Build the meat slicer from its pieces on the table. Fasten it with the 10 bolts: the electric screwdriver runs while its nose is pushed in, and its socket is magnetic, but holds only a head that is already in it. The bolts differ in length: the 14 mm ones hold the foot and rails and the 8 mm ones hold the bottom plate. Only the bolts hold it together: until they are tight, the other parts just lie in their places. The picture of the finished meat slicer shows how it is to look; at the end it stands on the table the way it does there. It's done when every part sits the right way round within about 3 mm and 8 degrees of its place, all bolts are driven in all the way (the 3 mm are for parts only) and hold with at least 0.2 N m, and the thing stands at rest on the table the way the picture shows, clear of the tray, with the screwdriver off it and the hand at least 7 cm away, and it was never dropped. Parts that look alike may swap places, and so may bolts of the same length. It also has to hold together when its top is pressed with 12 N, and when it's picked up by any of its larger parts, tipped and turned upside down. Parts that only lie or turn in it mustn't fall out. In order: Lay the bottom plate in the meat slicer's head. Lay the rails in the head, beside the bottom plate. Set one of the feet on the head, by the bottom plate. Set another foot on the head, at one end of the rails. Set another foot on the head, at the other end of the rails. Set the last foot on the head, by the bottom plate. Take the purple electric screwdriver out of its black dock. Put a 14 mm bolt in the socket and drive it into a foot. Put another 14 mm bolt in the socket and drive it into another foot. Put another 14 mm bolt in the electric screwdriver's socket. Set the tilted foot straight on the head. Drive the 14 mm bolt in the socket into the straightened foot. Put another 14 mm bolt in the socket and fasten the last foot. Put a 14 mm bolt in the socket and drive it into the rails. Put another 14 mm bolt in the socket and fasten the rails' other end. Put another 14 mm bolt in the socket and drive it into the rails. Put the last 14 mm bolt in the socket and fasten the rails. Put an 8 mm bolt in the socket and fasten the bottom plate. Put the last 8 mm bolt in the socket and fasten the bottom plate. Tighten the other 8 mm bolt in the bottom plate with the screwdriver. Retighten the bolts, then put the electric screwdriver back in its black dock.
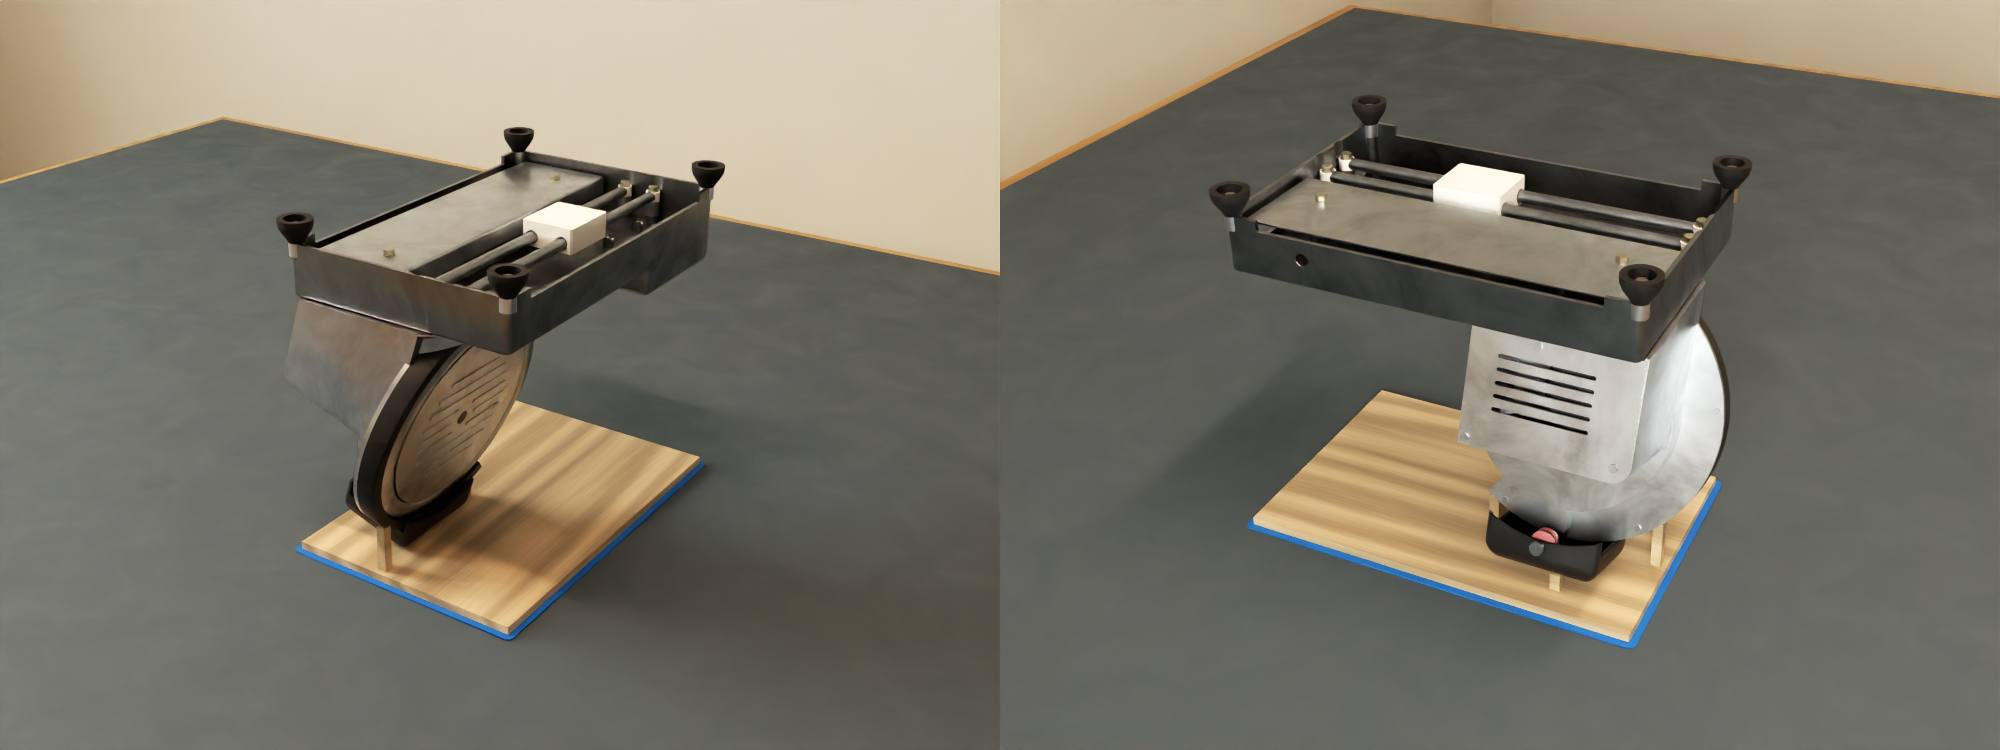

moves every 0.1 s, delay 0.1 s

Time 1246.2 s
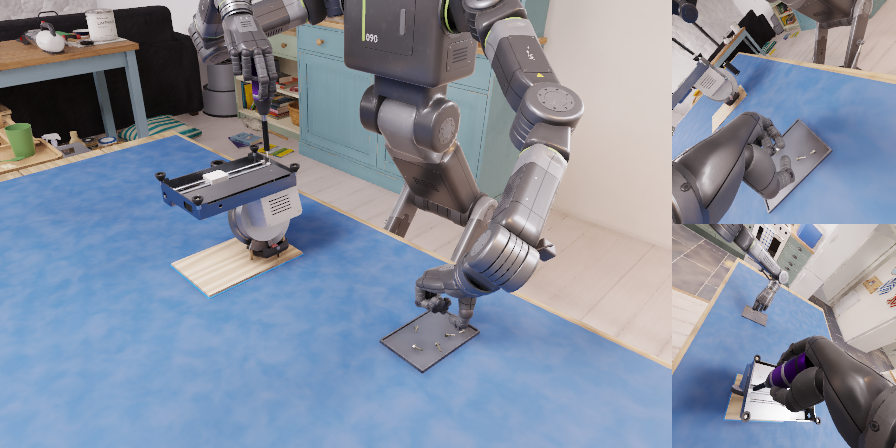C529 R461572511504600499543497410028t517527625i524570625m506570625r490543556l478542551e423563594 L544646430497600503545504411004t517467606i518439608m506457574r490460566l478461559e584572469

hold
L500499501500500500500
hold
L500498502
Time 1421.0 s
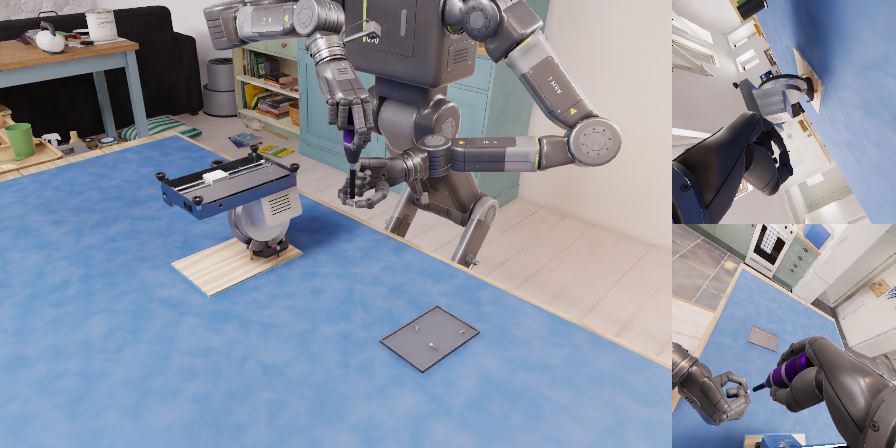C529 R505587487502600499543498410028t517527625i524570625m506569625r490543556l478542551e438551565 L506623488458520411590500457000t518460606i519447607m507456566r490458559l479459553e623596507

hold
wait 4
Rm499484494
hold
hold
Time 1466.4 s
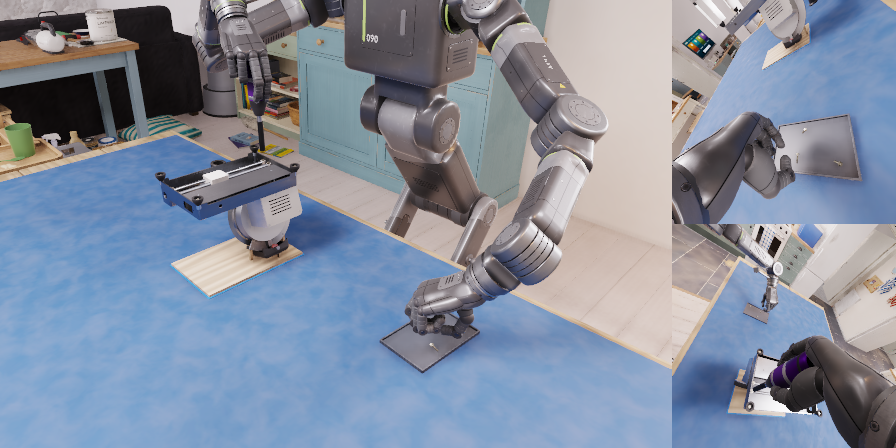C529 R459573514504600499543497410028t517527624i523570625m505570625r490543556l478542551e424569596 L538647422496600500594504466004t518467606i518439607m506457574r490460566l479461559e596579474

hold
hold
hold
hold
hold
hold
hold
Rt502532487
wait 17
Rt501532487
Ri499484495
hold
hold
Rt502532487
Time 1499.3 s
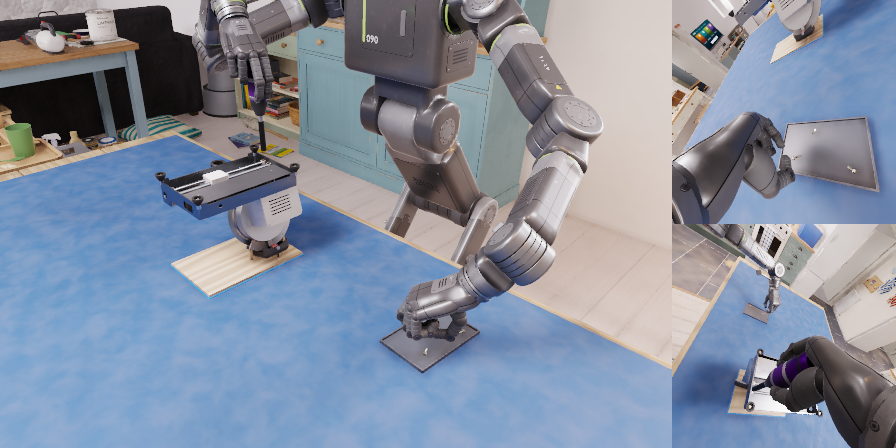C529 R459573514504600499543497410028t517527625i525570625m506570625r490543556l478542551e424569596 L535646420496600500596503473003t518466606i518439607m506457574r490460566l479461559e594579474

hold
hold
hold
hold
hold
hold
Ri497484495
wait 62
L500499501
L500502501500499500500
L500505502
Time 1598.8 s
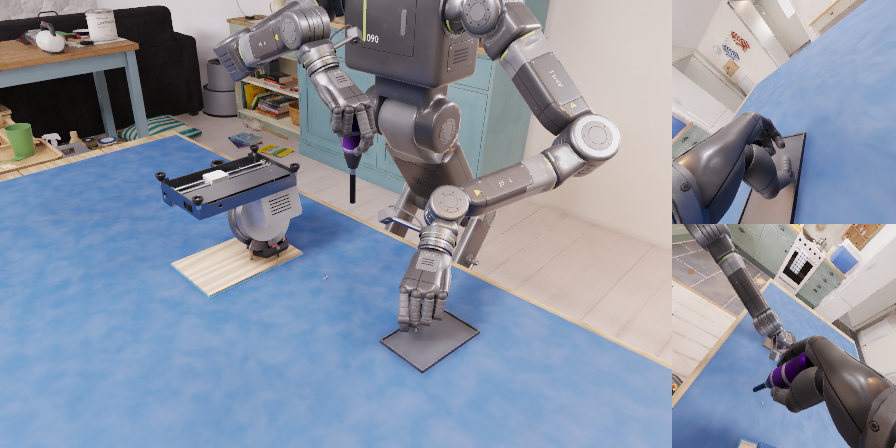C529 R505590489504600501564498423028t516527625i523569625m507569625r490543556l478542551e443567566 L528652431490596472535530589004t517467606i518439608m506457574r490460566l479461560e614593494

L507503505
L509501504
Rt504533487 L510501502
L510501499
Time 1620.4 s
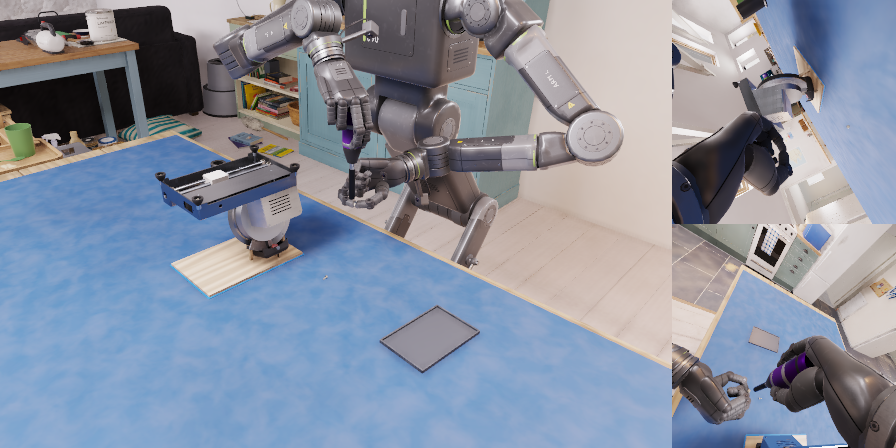C529 R505587487504600499543498410027t516527625i523570625m505569625r490543556l478542551e443565565 L506623488458520411591500458000t518459605i519446607m506456567r490459559l479459554e618589494

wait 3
R500498502500504500500
R501499503500510501500
R503501505500516501500
R503502506500519501500
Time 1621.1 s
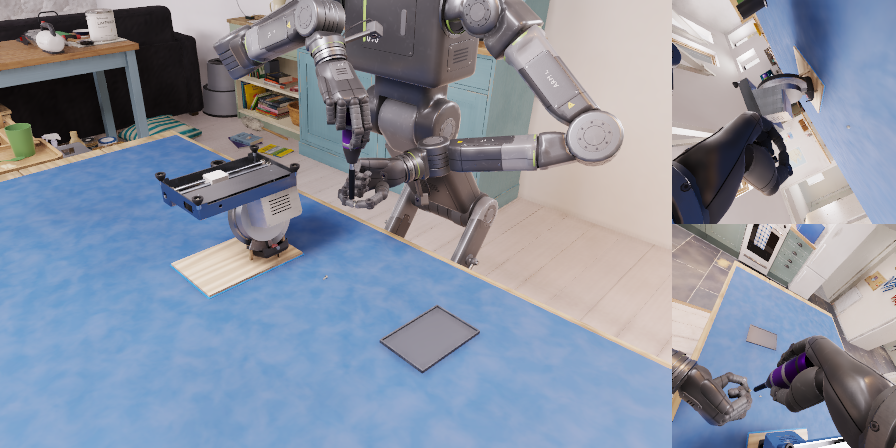C529 R505587488503600499535498406027t516527625i523570625m505569625r490543556l478542551e443565565 L506623488458520411591500458000t518459605i519446607m506456567r490459559l479459554e618589494

R502503505500519500500
R501503504500518500500
R501503502500518500500
R501503502500519500500
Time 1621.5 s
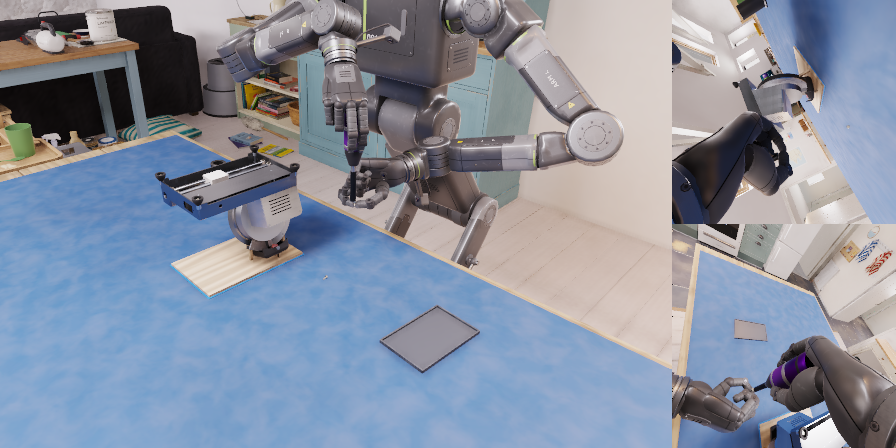C529 R506589489503600499510498400027t516527625i523570625m505569625r490543556l478542551e445567564 L506623488458520411591500458000t518459605i519446607m506456567r490459559l479459554e618589494

R500503501500516500500
R499500501
Lt500499500
hold
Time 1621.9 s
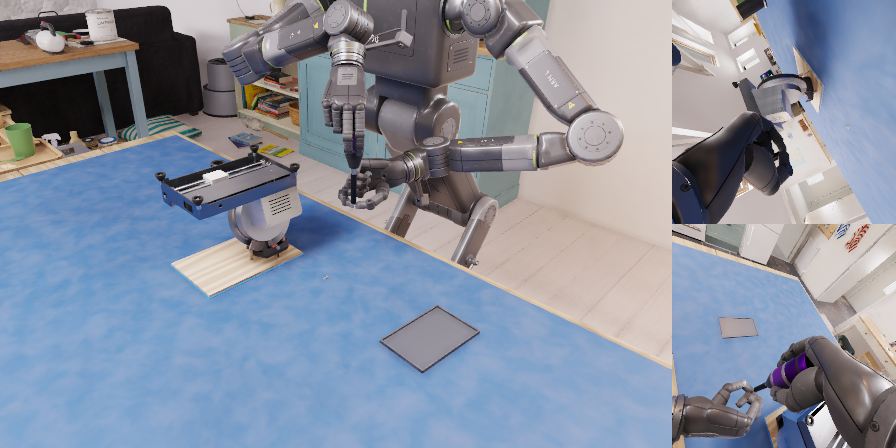C529 R506590489502600498492499400027t516527625i523570625m505569625r490543556l478542551e448568562 L506623488458520411591500458000t518459605i519446607m506456567r490459559l479459554e618589494

R500498500 L499498501
hold
R501499501500499500500
R501499502500496500500
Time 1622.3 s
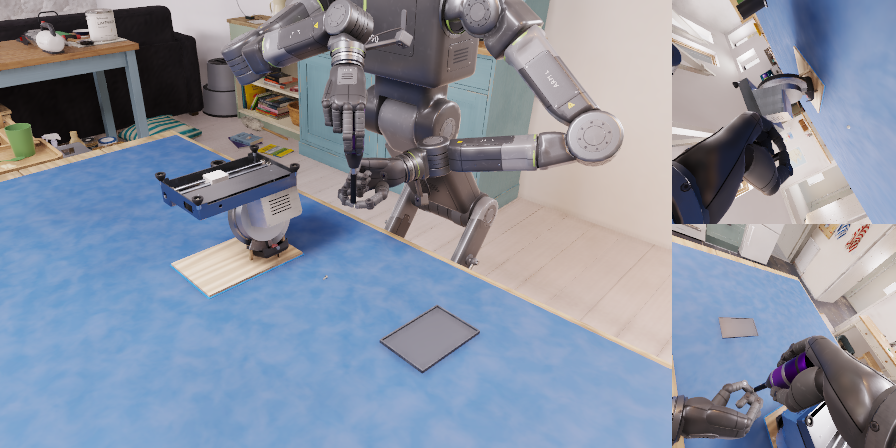C529 R506590489502600498493499400027t516527625i523570625m505569625r490543556l478542551e448567562 L506623488458520411591500458000t518460606i519446607m506456567r490459559l479459554e618589494

R500499503500498500500
R499498503500505500500
R498498503
R499499502500497500500
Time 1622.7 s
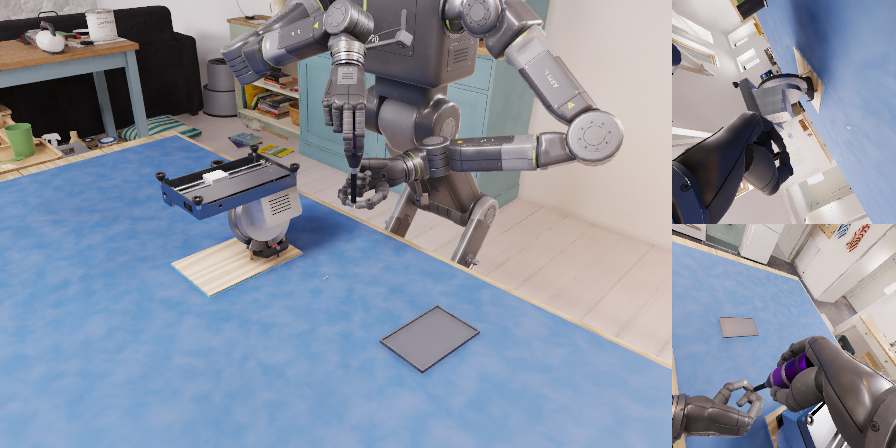C529 R506590490502600499491499400027t516527625i523570625m505569625r490543556l478542551e448568562 L506623488458520411591500457000t518460606i519446607m506456567r490458559l479459554e618589494

R498499500500488500500
R497499499500484500500 Lt499498499
R498498499499485500500
R500498499499486500500
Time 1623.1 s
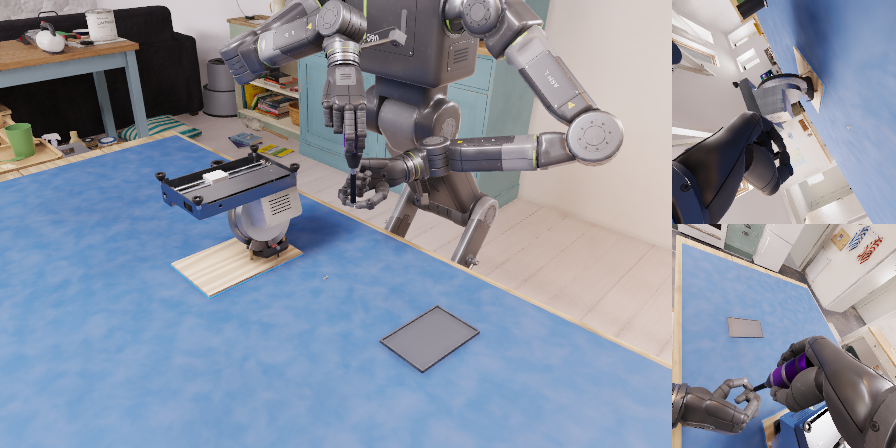C529 R506590489502600499506499400027t516527625i523570625m505569625r490543556l478542551e446568563 L506623488458520411591500458000t518460606i519446607m506456567r490459559l479459554e618589494

R501498500500493500500
R502499501500505500500
R502498502500515500500
R501499503500520500500
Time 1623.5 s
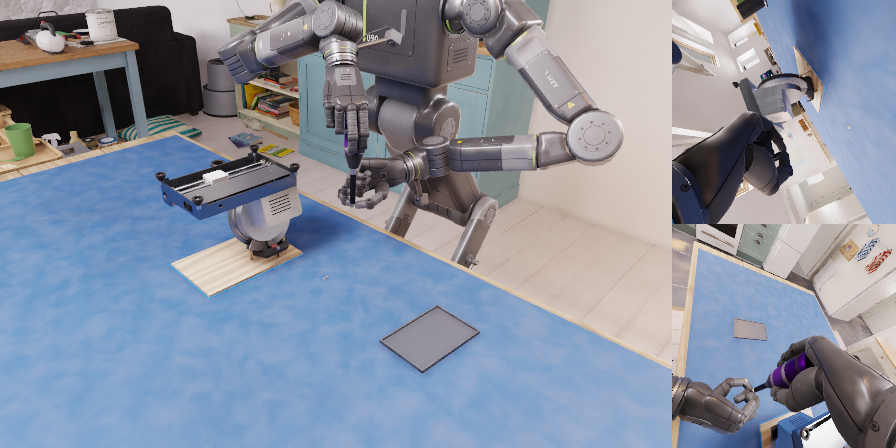C529 R506590489502600499509498400027t516527625i523570625m505569625r490543556l478542551e446568564 L506623488458520411591500458000t518460606i519446607m506456567r490459559l479459554e618589494

R500498503500520500500
R499499502500520500500
R499498501500519500500
R499499500500518500500
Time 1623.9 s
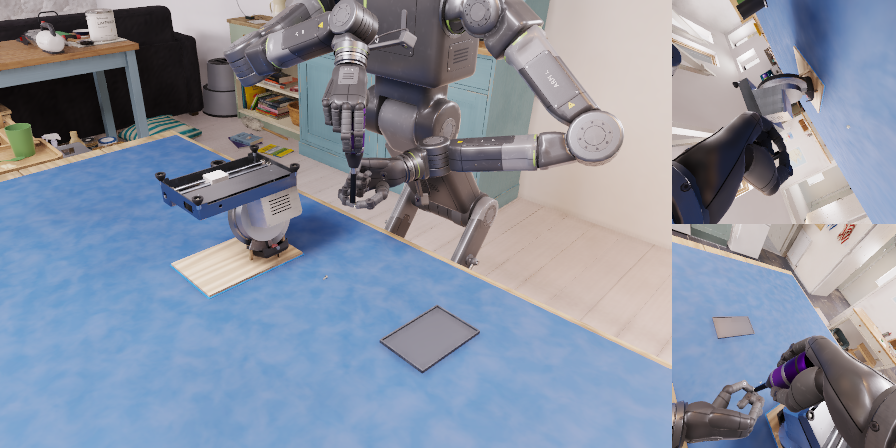C529 R506590489502600498481499402027t516527625i523570625m505569624r490543556l478542551e449568561 L506623488458520411591500458000t518460606i519446607m506456567r490459559l479459554e618589494

hold
R500498500500496500500
R499498501500485500500
R499499502500480500500
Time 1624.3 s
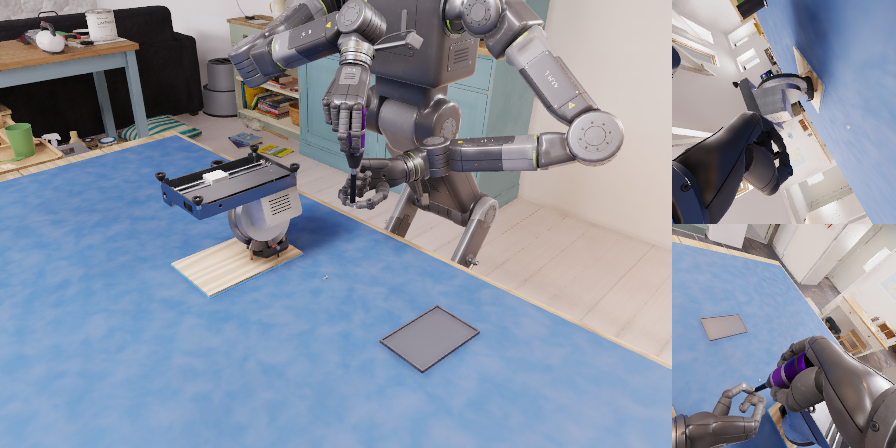C529 R506590489502600499475499403027t516527625i523570625m505569624r490543556l478542551e452568559 L506623488458520411591500458000t518460606i519446607m506456567r490459559l479459554e618589494

R499499502499479500500
R499498502499480500500
R499498502500482500500
R499499501500484499500
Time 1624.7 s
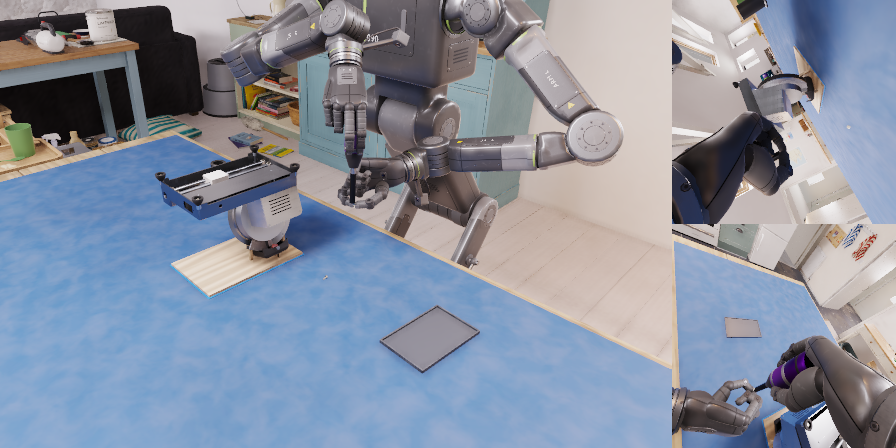C529 R506590489502600498503498400027t516527625i523570625m505569624r490543556l478542551e447568563 L506623488458520411591500457000t518460606i519446607m506456567r490458559l479459554e618589494

R499499500500492499500
R499498500500506500500
R500498501500514500500
R501499501 Li500502499
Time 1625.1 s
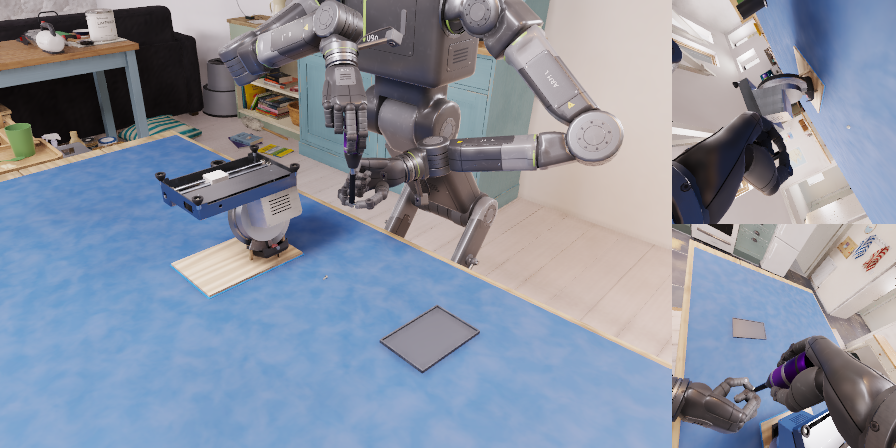C529 R506590489502600499507499400027t516527625i523570625m505569624r490543556l478542551e446568564 L506623488458520411591500458000t518460606i519446607m506456567r490458559l479459554e618589494

hold
hold
hold
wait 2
Re538551502
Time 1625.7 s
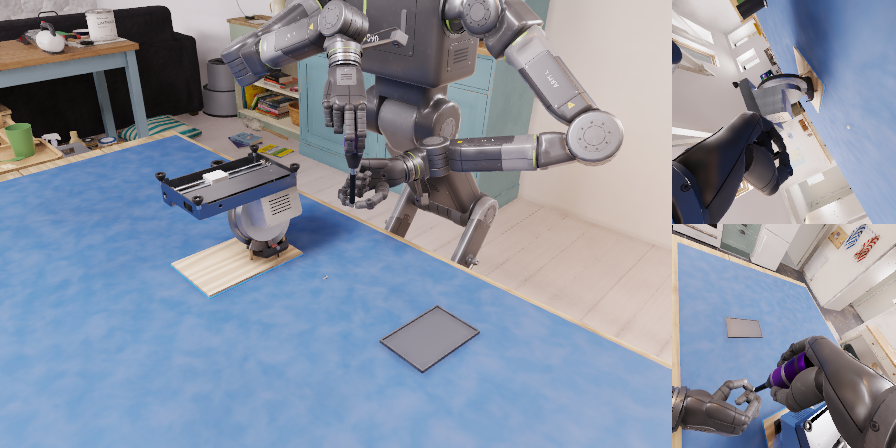C529 R506590489502600499501499400027t516527625i523570625m505569624r490543556l478542551e447569563 L506623488458520411591500458000t518460606i519446607m506456567r490459559l479459554e618589494

hold
hold
hold
Rm501484494
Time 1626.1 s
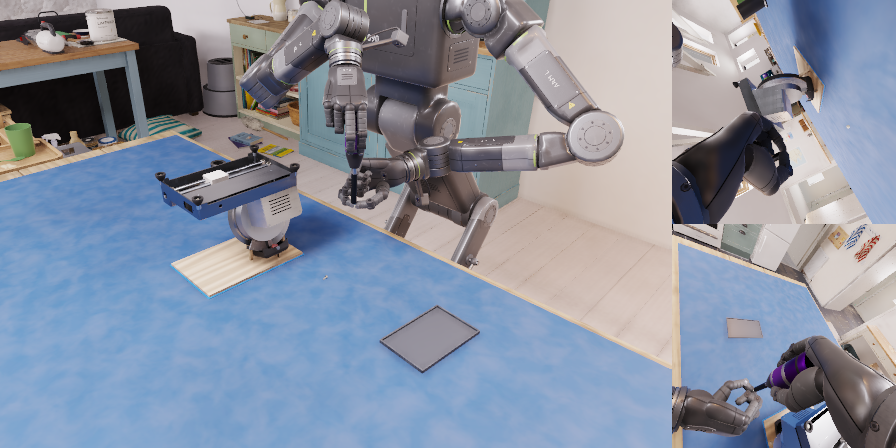C529 R506590489503600499501499400027t516527625i523570625m505569624r490543556l478542551e457582564 L506623488458520411591500458000t518460606i519446607m506456567r490459559l479459554e618589494

L499500501
hold
L500502501
L500503501
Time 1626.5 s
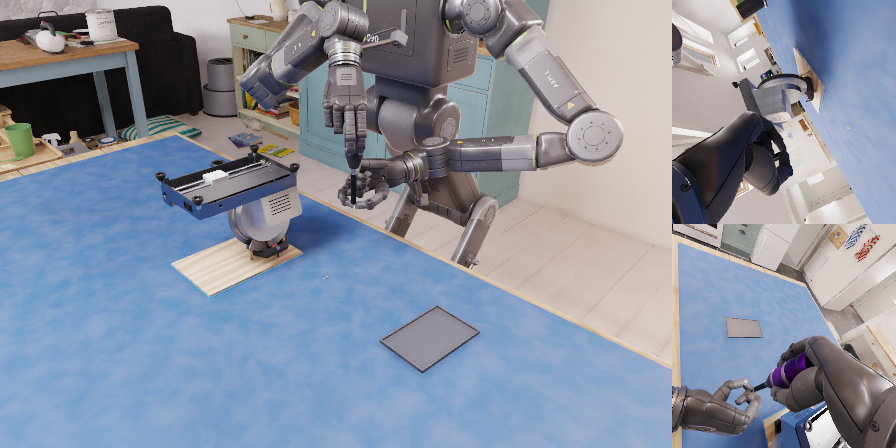C529 R506590489502600499501499400028t516527625i524570625m506569625r490543556l478542551e457582564 L506623488458520411591500458000t518460606i519446607m506456567r490458559l479459554e618589494

L499505501
L499505502
L500506502
L501506503
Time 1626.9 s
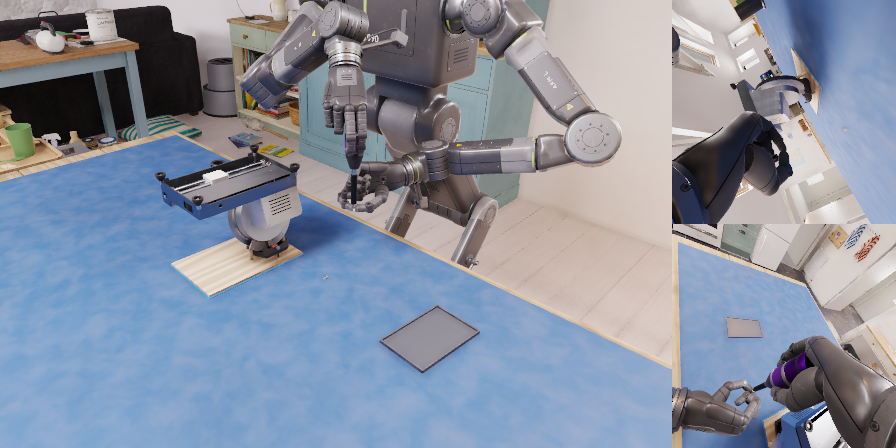C529 R506590489502600499501499400028t516527625i524570625m506569625r490543556l478542551e457582564 L506625488458520411591500457000t517460606i519446607m506456567r490459559l479459554e617590494

L501505504
L501503505
Rt503533487 L501502504
hold
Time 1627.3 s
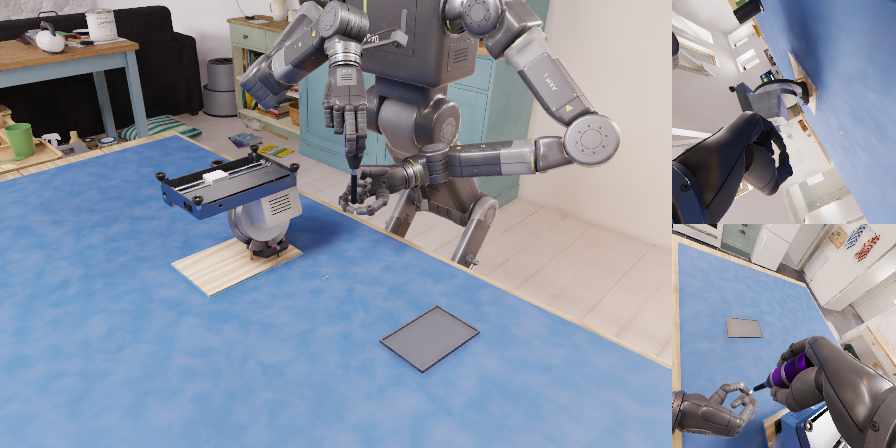C529 R506590489502600499501499400028t516527625i524570625m506569625r490543556l478542551e457582564 L507627489458520411591500457000t517460606i519446607m506456567r490459559l479459554e618591496

hold
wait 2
Lt500497498
hold
hold
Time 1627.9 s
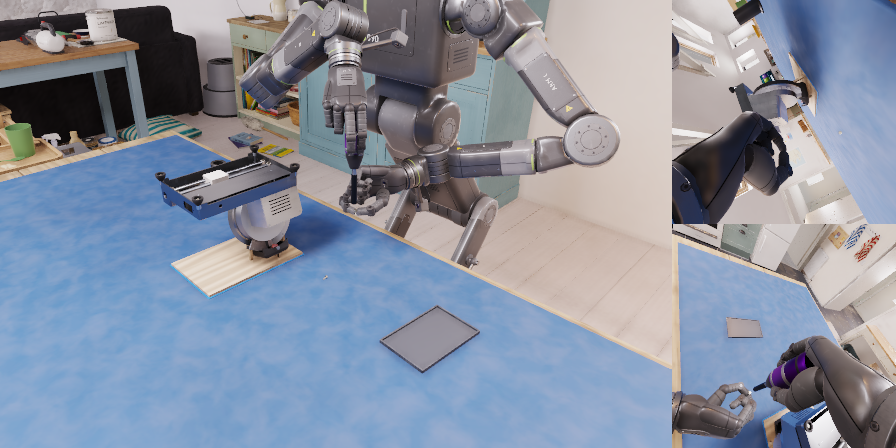C529 R506590489502600499501499400028t516527625i524570625m506569625r490543556l478542551e457582564 L507628489458520411591500458000t517460606i519446607m506456567r490459559l479459554e618591496

hold
Li500502499
R499498501500498500500e496496500
R499497500500495500500e491491500 L499498501
R498495499500490500500t503533487e485485500 L499497500
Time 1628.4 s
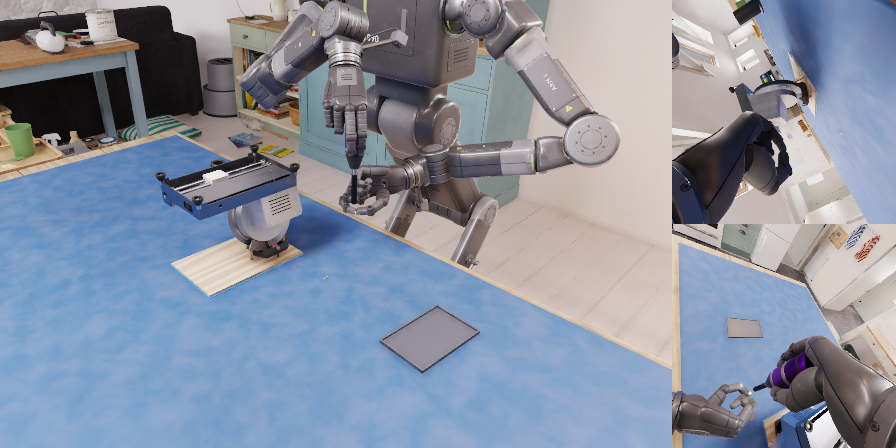C529 R506590489503600499502499400028t516527625i524570625m506569625r490543556l478542551e456581564 L507628489458520411591500457000t517459605i519446608m506456567r490459559l479459554e618591496

R498494498500486500500e482481500 L499496499
R497494498499483500500e481479501 L498494498t501498499
R498493498499482500500t503533487e482478502 L498491498
R498494499500483500500e485480502 L498490498499500500500
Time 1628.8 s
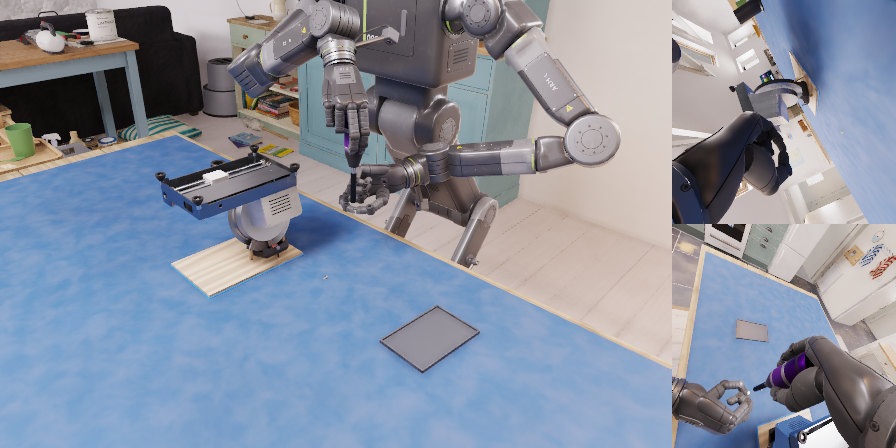C529 R506589488502600499520498402028t516527625i524570625m506569625r490543556l478542551e450574564 L507626489458520411591500457000t517459605i519446608m506456567r490459559l479459554e618591495

R498494499500485499500 L498491498
R498496500500489499500 L498493499
R498496500500492499500 L499495500
R499497501500496500500
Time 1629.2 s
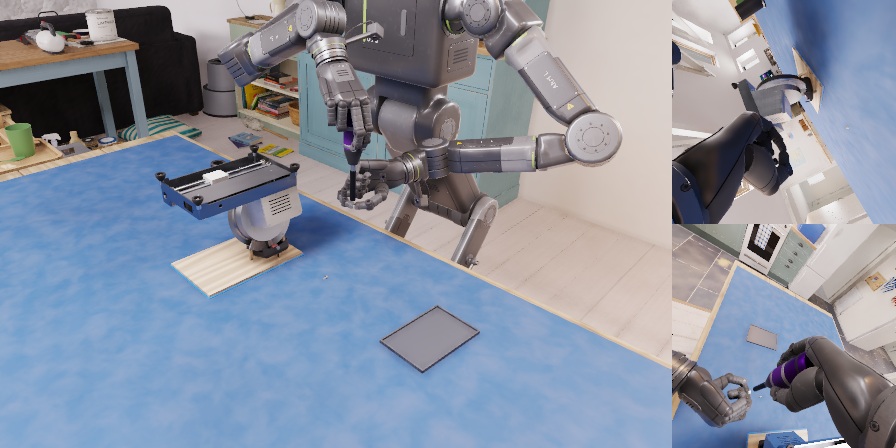C529 R505587487503600499539498408028t517527625i524570625m506569625r490543556l478542551e446569565 L506623488458519411591500458000t518459605i519446607m506456567r490459559l479459554e617590494

hold
Rt503533487
Rm499484493
hold
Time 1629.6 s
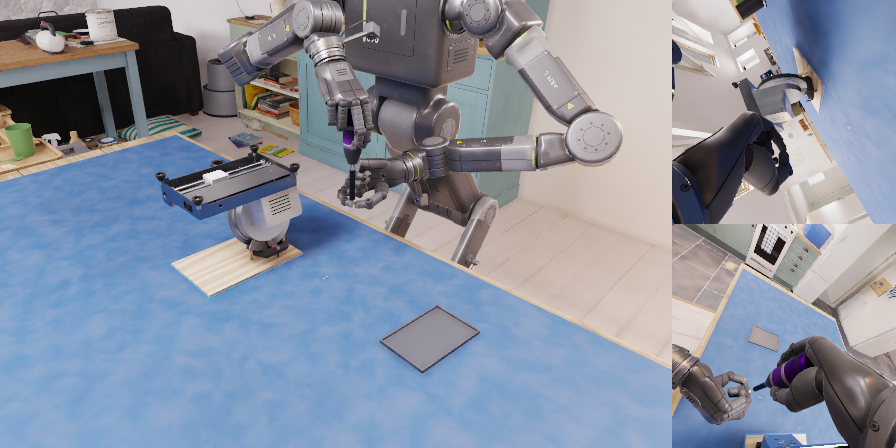C529 R505587487503600499543498410028t517527625i524570625m506569625r490543556l478542551e445569565 L506623488458519411591500458000t518459605i519446607m506456567r490459559l479459554e618590494

hold
hold
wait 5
L499499501500500499500
hold
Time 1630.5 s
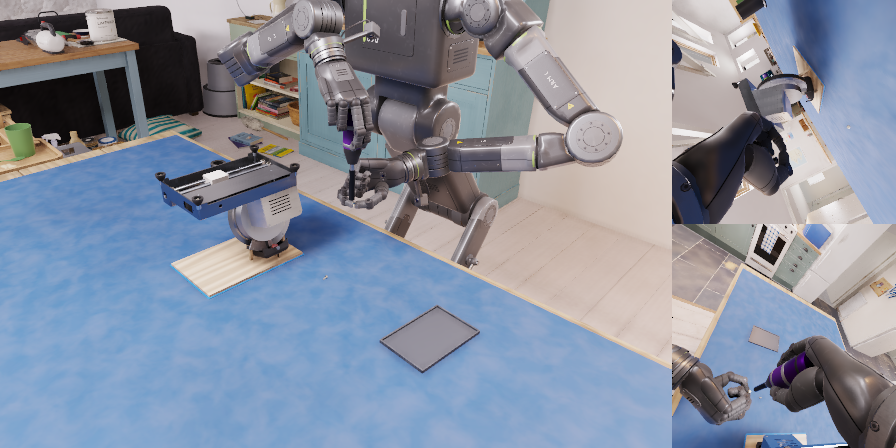C529 R505587487503600499543498410027t517527625i523570625m505569625r490543556l478542551e446569565 L506623488458519411591500458000t518459605i519446607m506456567r490459559l479459554e618590494

hold
Rt502533487
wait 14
Rt501533487
hold
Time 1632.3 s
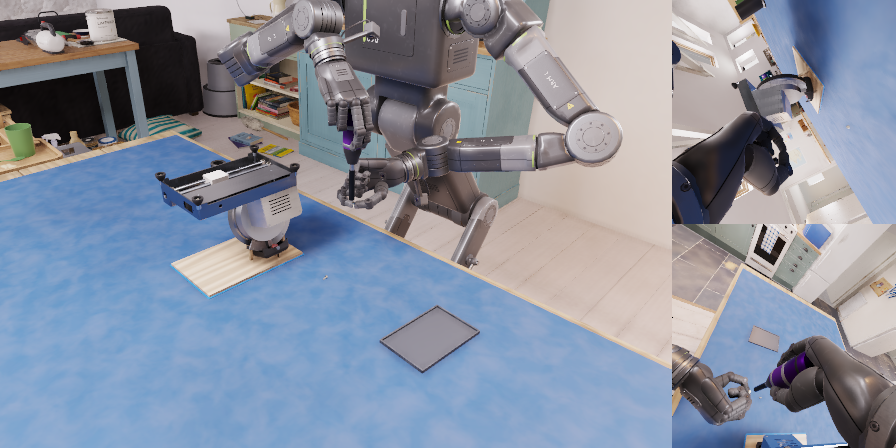C529 R505587487503600499543498410027t517527625i523570625m505569625r490543556l478542551e446569565 L506623488458520411591499457000t518459605i519446607m506456567r490459559l479459554e617590494

hold
Rt502533487
hold
Lt500499500
hold
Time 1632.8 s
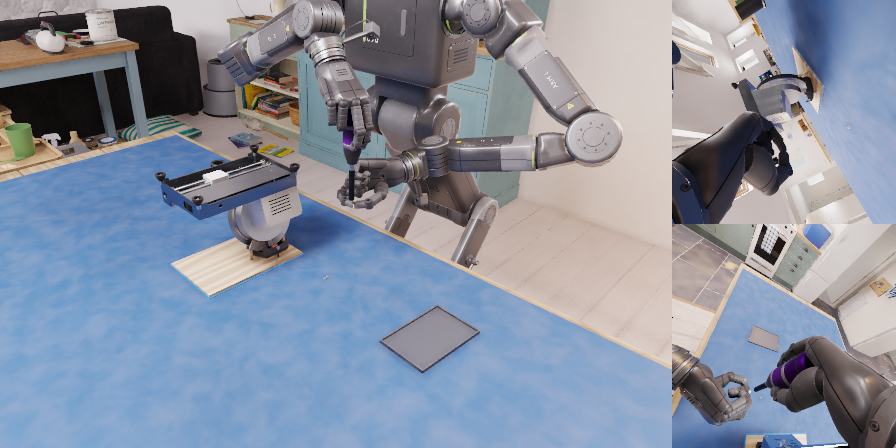C529 R505587487503600499543498410027t516527625i523570625m505569625r490543556l478542551e446569565 L506623488458520411591499457000t518459605i519446607m506456567r490459559l479459554e617590494

hold
Lt500498499
hold
hold
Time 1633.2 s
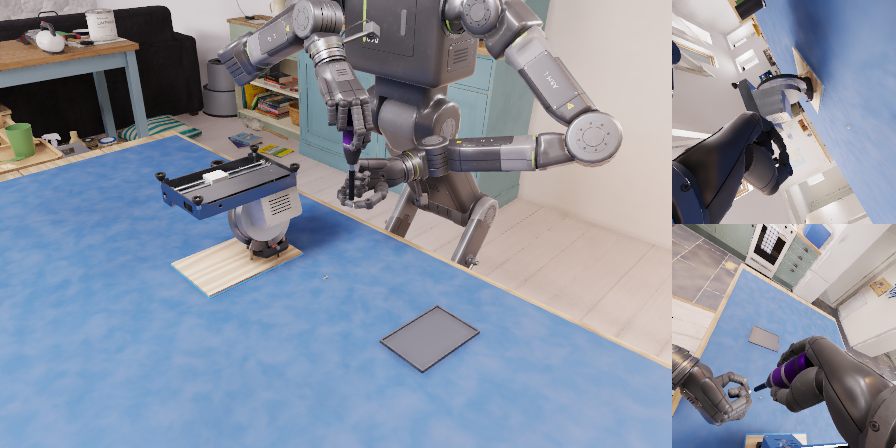C529 R505587487503600499543498410027t516527625i523570625m505569625r490543556l478542551e446569565 L506623488458520411591499457000t518459606i519446608m506456567r490458559l479459554e617590494

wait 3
R500498501500498500500
R500498502501493499500
R500499504501489499500
R500500505501487499500
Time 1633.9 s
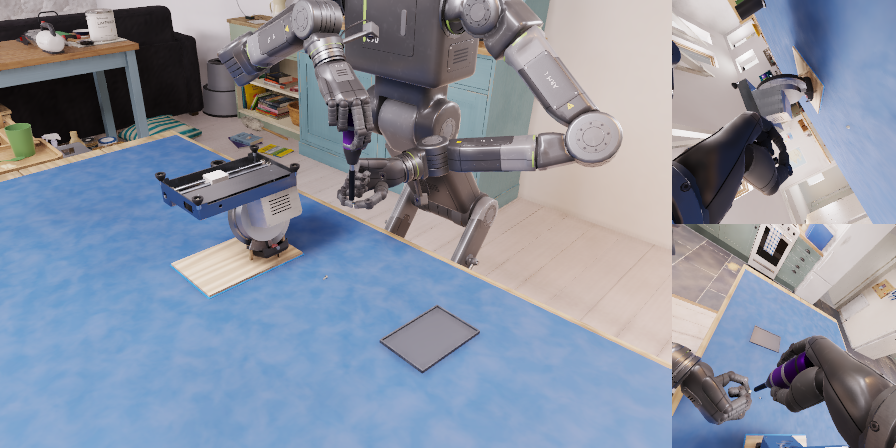C529 R505587488503600500546499411027t516527625i523570625m505569625r490543556l478542551e446569564 L506623488458520411591499458000t518459606i519446608m506456567r490459559l479459554e617590494

R500501505501486499500
R501501504500486500500 L500498501
R501500503500486500500
R500499502500486500500
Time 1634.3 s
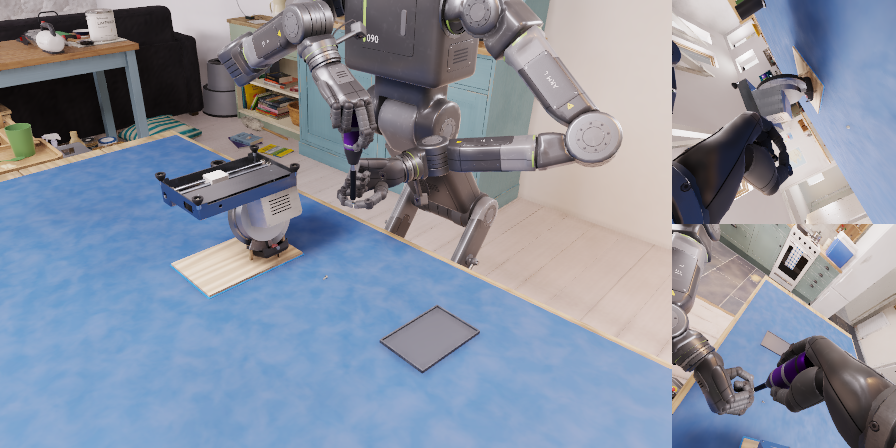C529 R505588489504600502562499421027t516527625i523570625m505569625r490543556l478542551e445569565 L506623488458520411591499457000t518459606i519446608m506456567r490459559l479459554e617590494

R499499501500488500500
R500499502500492500500
hold
hold
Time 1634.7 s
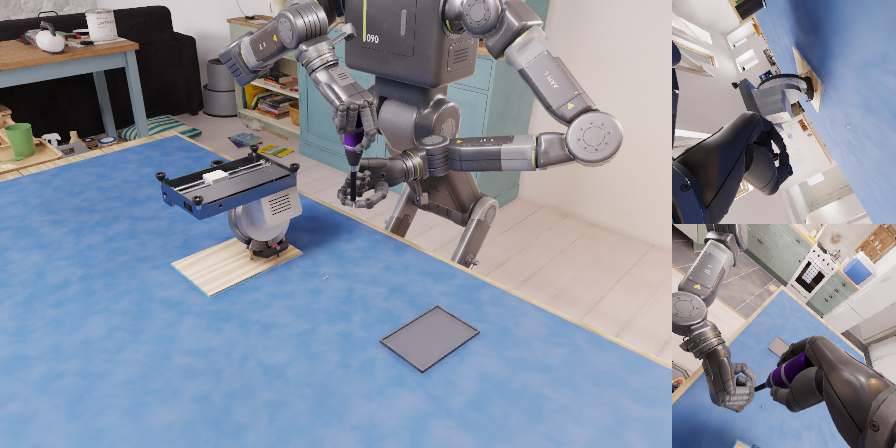C529 R505589489503600502574499432027t516527625i523570625m505569625r490543556l478542551e446569564 L506623488458520411591499458000t518459606i519446608m506456567r490459559l479459554e617590494

R499498502
R498498502
R497498501
R498498499500497500500
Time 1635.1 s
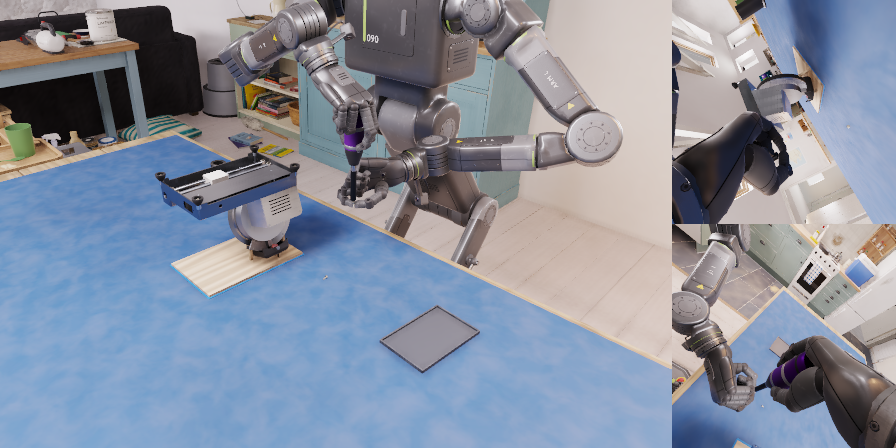C529 R505589490503600503574499433027t516527625i523570625m505569625r490543556l478542551e446569564 L506623488458520411591499458000t518459606i519446608m506456567r490459559l479459554e617590494

R500498498
R502498499499503500500
R502498501499506500500
R502498502500499499500
